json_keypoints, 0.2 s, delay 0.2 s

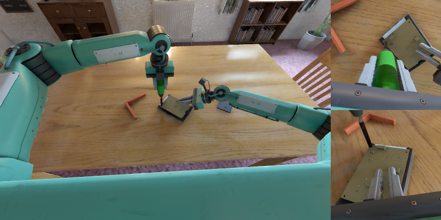R 564 -115 49, 23 84 -50, 97 -26 1, 11. L 560 -6 171, 0 0 -100, 1 -100 0, 35. Base. Head -3 54. Camera 129 -5 585, 58 -3 -81, -5 -100 0
{"right": {"points": [536.7, -215.3, 108.6, 549.0, -111.0, 48.5, 578.7, -118.9, 48.7]}, "left": {"points": [559.6, -5.6, 291.2, 560.0, -33.4, 171.3, 559.5, 21.2, 171.1]}, "base": [0.0, 0.0, 0.000], "head": [-0.054, 0.944]}

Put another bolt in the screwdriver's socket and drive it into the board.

{"right": {"points": [536.4, -215.3, 104.5, 548.6, -111.0, 44.5, 578.3, -118.9, 44.7]}, "left": {"points": [559.5, -5.4, 287.8, 559.7, -16.1, 167.8, 559.5, 3.9, 167.7]}}
